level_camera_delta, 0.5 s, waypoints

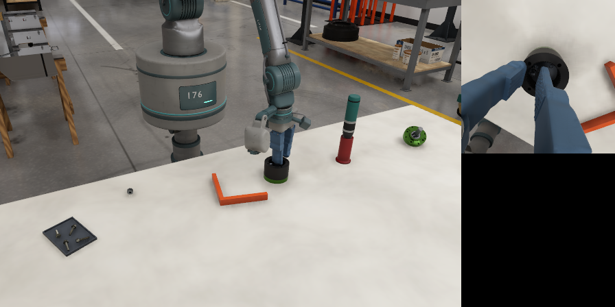R 144 574 964, 4 100 5, -63 7 -77, 19. Base. Camera 635, 0 50 87, 100 -1 0

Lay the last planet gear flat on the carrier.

R445480488497473497511
